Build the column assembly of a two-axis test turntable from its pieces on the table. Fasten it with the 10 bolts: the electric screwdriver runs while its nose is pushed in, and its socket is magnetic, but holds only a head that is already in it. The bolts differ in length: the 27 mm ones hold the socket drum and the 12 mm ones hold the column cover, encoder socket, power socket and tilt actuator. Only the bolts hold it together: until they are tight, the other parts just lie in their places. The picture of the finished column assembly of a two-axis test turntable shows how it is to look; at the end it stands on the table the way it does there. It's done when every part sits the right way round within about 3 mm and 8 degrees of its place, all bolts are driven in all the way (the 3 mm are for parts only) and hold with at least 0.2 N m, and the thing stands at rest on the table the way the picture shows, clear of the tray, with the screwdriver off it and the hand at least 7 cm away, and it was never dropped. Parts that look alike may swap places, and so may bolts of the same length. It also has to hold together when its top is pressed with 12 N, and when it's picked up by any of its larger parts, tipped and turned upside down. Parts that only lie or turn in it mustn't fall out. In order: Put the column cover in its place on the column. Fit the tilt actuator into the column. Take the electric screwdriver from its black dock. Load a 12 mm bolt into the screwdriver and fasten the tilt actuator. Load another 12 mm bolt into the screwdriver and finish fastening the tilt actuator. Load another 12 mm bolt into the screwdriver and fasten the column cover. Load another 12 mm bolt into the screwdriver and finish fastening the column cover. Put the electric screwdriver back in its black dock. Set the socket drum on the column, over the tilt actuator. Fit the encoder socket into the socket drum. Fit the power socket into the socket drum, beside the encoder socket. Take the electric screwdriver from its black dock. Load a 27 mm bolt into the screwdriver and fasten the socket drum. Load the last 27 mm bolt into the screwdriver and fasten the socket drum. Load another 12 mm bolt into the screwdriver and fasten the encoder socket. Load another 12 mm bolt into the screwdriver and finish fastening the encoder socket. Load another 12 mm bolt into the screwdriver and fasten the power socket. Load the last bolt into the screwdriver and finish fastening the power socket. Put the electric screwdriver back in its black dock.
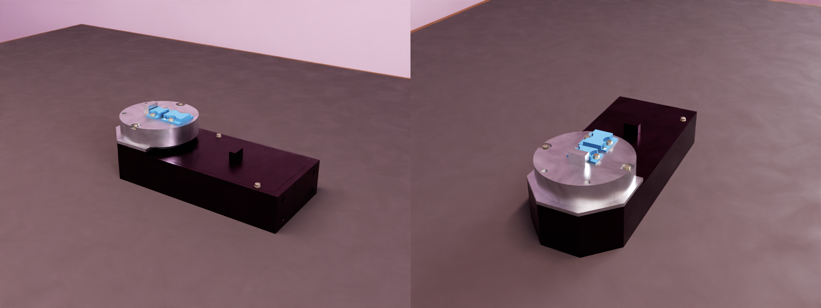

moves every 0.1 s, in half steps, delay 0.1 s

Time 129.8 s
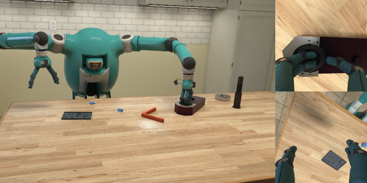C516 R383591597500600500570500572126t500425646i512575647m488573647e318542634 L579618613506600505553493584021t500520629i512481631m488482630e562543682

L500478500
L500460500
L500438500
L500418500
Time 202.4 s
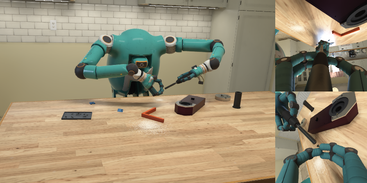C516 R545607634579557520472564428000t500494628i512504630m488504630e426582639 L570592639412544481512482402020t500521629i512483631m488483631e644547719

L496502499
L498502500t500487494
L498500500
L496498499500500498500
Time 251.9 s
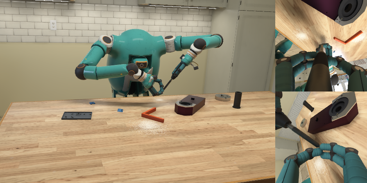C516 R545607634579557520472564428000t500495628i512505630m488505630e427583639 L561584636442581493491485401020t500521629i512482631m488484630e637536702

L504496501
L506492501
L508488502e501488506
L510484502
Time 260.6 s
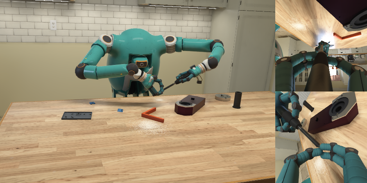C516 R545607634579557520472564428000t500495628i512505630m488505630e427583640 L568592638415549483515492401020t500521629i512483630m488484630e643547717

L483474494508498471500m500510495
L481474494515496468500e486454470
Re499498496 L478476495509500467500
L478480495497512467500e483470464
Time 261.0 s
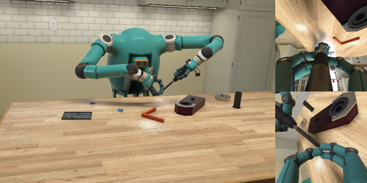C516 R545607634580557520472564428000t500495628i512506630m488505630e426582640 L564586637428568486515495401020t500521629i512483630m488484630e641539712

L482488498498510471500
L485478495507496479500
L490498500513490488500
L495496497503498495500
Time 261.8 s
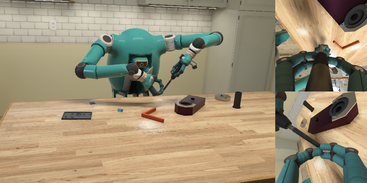C516 R545607634579557520472564428000t500495629i512506630m488505630e426582640 L561584637443581490511496401020t500521629i512483630m488484630e637533703

L510484502
L514480503
L512482503500502500500
R500502500 L506490501
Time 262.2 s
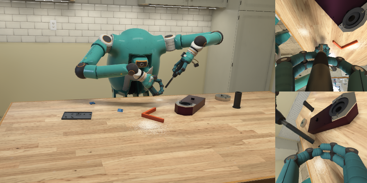C516 R545607634579557520472564428000t500495629i512506630m488505630e426582640 L563580637443581490511496401020t500521629i512483630m488484630e637531705

L502496500
hold
hold
hold
hold
hold
Lt500487493
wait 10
L506502501499498506500
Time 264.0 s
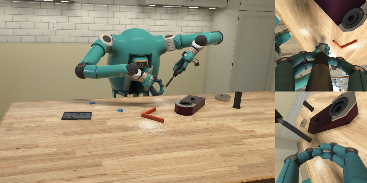C516 R545607634579557520472564428000t500495629i512506630m488505630e426582640 L563580637443581490511496401020t500521629i512483630m488484630e638531706

L514508503499496514500
L525518507498494526500
L537526510498492538500
L545530512499492545500
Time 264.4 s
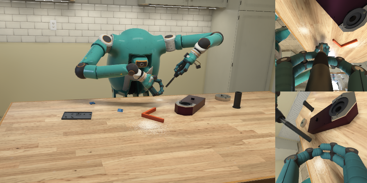C516 R545607634579557520472564428000t500495629i512506630m488505630e426582640 L566582638434574488514497401020t500521629i512483630m488484630e640534710

L545530512498492547500
L537524508498492538500
L525516505498494526500e505516515
L513506505501498515500
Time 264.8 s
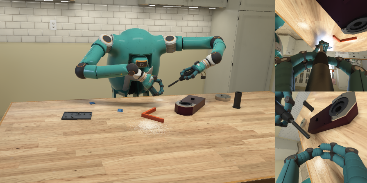C516 R545607634579557520472564428000t500495629i512506630m488505630e426582640 L575588640415549483521501402020t500521629i512483630m488484630e644542720

L503502503
hold
hold
hold
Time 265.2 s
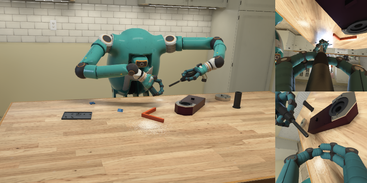C516 R545607634579557520472564428000t500495629i512506630m488505630e426582640 L577589641412544482521503402020t500521629i512483630m488484630e644543721

hold
hold
hold
hold
hold
hold
hold
hold
hold
Lm500509496
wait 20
L498500500496502499500
L493504496492504498500
L487510495486508497500
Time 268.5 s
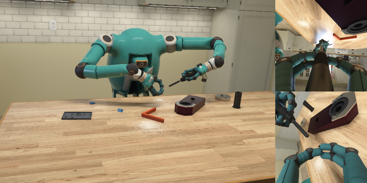C516 R545607634579557520472564428000t500495629i512506630m488505630e426582640 L576589640412544482521501402020t500521629i512483630m488484630e644543721

L481514494478510495500
L479514493478510495500
L481512494485508495500
L484510497491504496500
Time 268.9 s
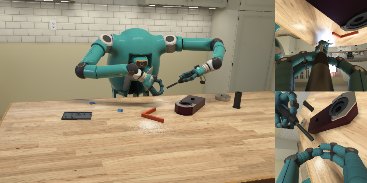C516 R545607634579557520472564428000t500495629i512506630m488505630e426582640 L572591639412544482514488402020t500521629i512483630m488484630e644546719

L488506497
R500498500 L494502499
L496502499
L496502499
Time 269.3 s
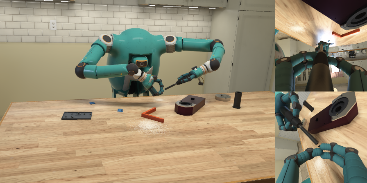C516 R545607634579557520472564428000t500495629i512506630m488505630e426582640 L570593638412544482512483402020t500521629i512483630m488484630e643547717

L496502499
L496500499
L496496499
L496492499501500496500
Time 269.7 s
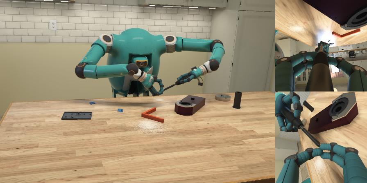C516 R545607634579557520472564428000t500495629i512506630m488505630e426582640 L569594638412544482512484402020t500521629i512483630m488484630e643547717

L494490499502500492500
L488484497503500484500
L484478497505502475500
L482474496511500470500
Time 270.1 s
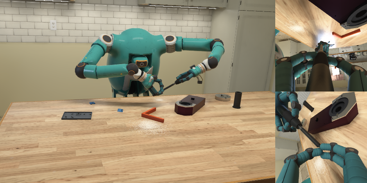C516 R545607634579557520472564428000t500495629i512506630m488505630e426582640 L567592638415550483511484402020t500521629i512483630m488484630e643544716

L481474494515494470500i500513493
L481476494509498469500
L480480496497512467500
L480484496496512471500
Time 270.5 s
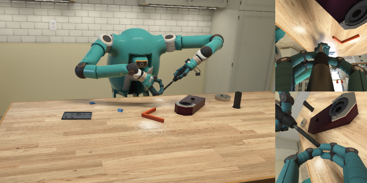C516 R545607634579557520472564428000t500495629i512506630m488505630e426581640 L564587637429569486509489401020t500521629i512483630m488484630e640537710

L482488496509496479500
L490492498513488486500
L494498499504496493500
L500500500498504498500
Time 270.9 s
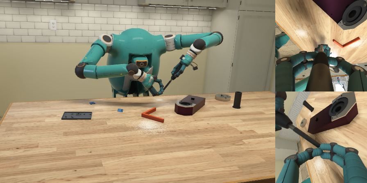C516 R545607634579557520472564428000t500495629i512506630m488505630e426582640 L561584636442581490506492401020t500521629i512483630m488484630e637532704

L504498501m500509497
L506492501
L508488502
L510482502
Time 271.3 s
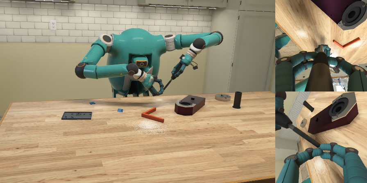C516 R545607634579557520472564428000t500495629i512506630m488505630e426582640 L561584636443581490504491400020t500521629i512483630m488484630e637532703

L514478501t500486492
L514480501
Lm500509496
R500500500 L498502500
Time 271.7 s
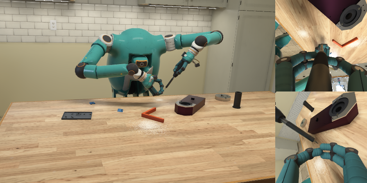C516 R545607634579557520472564428000t500495628i512505630m488505630e426581640 L564580636443581490505491400020t500520629i512483630m488484631e637531705

hold
hold
hold
hold
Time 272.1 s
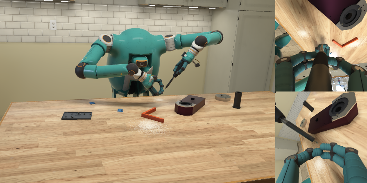C516 R545607634579557520472564428000t500495628i512505630m488505630e426581640 L564581636443581490504491400020t500520629i512483630m488484631e637531705

Lt500487493
L502498502
L501496504498500500500
hold
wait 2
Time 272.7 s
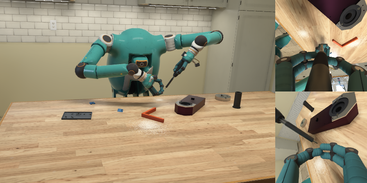C516 R545607634579557520472564428000t500495628i512505630m488505630e427581640 L564580637443581490504490401020t500520629i512483630m488484631e638531706

hold
hold
hold
hold
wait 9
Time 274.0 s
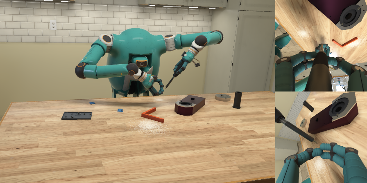C516 R545607634579557520472564428000t500495628i512505630m488505630e426581640 L564580637443581490504490401020t500520629i512483630m488484631e638531706

hold
hold
hold
hold
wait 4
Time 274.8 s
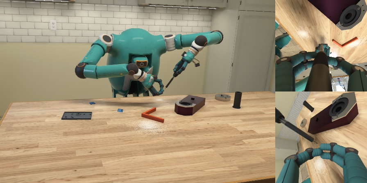C516 R545607634579557520472564428000t500495628i512505630m488505630e426581640 L564580637443581490504490401020t500520629i512483630m488484631e638531706

hold
hold
hold
hold
Lm500509495
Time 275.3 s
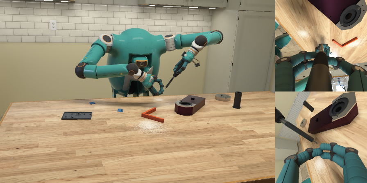C516 R545607634579557520472564428000t500495628i512505630m488505630e426581640 L564580637443581490504490401020t500520629i512483630m488484631e638531706

hold
hold
hold
hold
R494496499t500499500i500501500m500500499 L504496499500500498500
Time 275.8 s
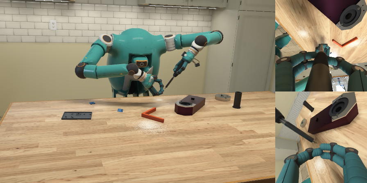C516 R545607634579557520472564428000t500495628i512505630m488505630e426581640 L564580637443581490504490401020t500520629i512483630m488484630e638531706

R486490497t500495500i500504500m500504500 L509494496501500494500
R469484491502502502500t500491501i500507500m500508500 L515492489504500482500
R452482486505504505500t500492501i500507501m500508501 L518494481507500467500
R437488478510508512500 L520498474510500455500
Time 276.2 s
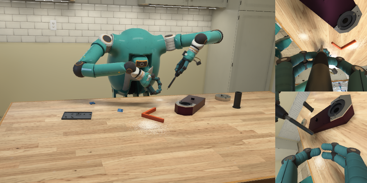C516 R540604633579558520470564429003t500489629i512510630m488510630e423580640 L567579635451587491504492400020t500520629i512483630m488484630e636529704

R424498472515514517500 L522502466511500447500
R415504465518518522500t500499500i500501500 L522506466511500447500
R410508462519520527500 L519508469510500451500
R410510460521522527500 L513514478506500464500
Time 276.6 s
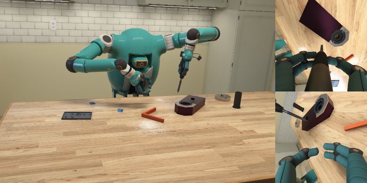C516 R523605626572567518453566441010t500486629i512513631m488513630e413573642 L572581628486599499502499400020t500520629i512483630m488484630e627524690

R412512463519522527500 L507522487502500480500
R412512463517524526500e465458513 L505526495502500490500e488500487
R410512462517526526500 L502528500
R408512462517526526500 L500520502
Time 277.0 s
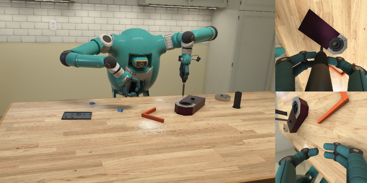C516 R503607618561578516431562461010t500486629i512513631m488513631e404565646 L574586626500600502502502400020t500520629i512483630m488484630e620523684

R410512462515526526500 L500514502
R410512462513526527500 L500506500
R412512463511528527500
R412510461511528525500
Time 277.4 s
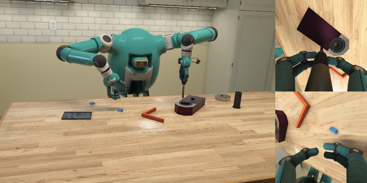C516 R482610609548587514415550484010t500486629i512513631m488513631e398558649 L574589626500600502502502400020t500520629i512483630m488484630e621525683

R411510458511528525500
R410512460509530526500
R410514462507530526500
R408514462505532526500
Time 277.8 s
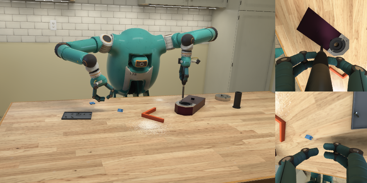C516 R462613600533593512406533508010t500486629i512513631m488513631e395554651 L574589626500600502502502400020t500520629i512483630m488484630e621525683

R410512462503532525500e495482503
R410512462503532525500
R410514462503532523500
R414514463499530522500
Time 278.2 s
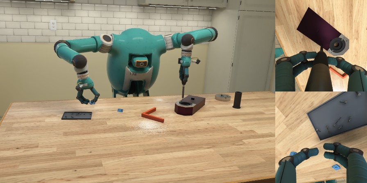C516 R441616592518598509406515532010t500486629i512513631m488513631e394551651 L574589626500600502502502400020t500520629i512483630m488484630e621525683

R419514466499528522500
R436518474498524518500
R455524480499518512500
R476528489499510506500
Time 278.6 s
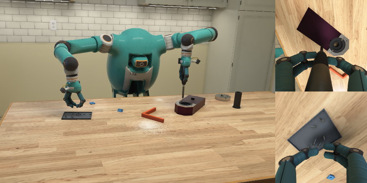C516 R425620585506600506413502550010t500486629i512513631m488513631e395551651 L574589626500600502502502400020t500520629i512483630m488484630e621525683

R491530496
R498526500500500502500
R502518500
hold
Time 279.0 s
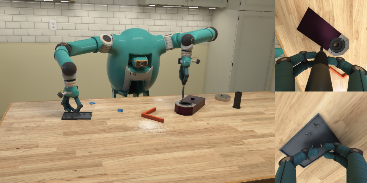C516 R423626584504600506415500552010t500486629i512513631m488513631e396554650 L574589626500600502502502400020t500520629i512483630m488484630e621525683

R500502502
hold
R500500500
hold
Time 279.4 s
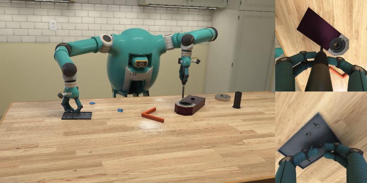C516 R423626584504600506415500552010t500486629i512513631m488513631e396555650 L574589626500600502502502400020t500520629i512483630m488484630e621525683

hold
hold
hold
hold
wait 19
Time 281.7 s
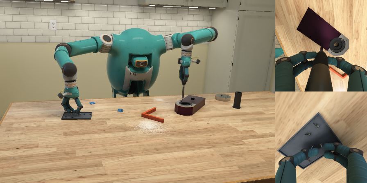C516 R423626584504600506415500552010t500486629i512513631m488513631e396555650 L574589626500600502502502400020t500520629i512483630m488484630e621525683

hold
hold
hold
hold
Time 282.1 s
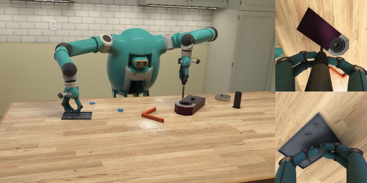C516 R423626584504600506415500552010t500486629i512513631m488513631e396555650 L574589626500600502502502400020t500520629i512483630m488484630e621525683

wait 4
L500498502
L498498502m500510495
L498500502
L498504502
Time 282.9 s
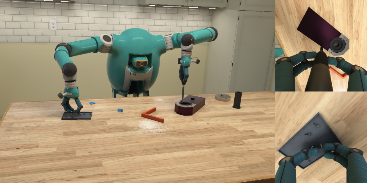C516 R423626584504600506415500552010t500486629i512513631m488513631e396555650 L574589626500600502502502400020t500520629i512483630m488484630e621525683

L500506500
L500504500
L500504500
hold
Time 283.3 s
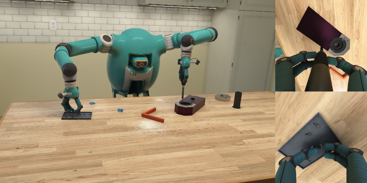C516 R423626584504600506415500552010t500486629i512513631m488513631e396555650 L574590626500600502502502400020t500520629i512483630m488484630e621525683

L500502500
hold
hold
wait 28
L500504500
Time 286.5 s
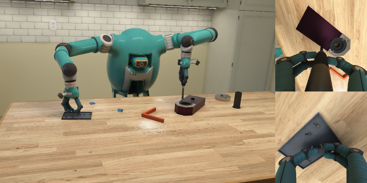C516 R423626584504600506415500552010t500486629i512513631m488513631e396555650 L574591626500600502502502400020t500520629i512483630m488484630e621525683

L500508500
L498508502
L498506502
Li500513494
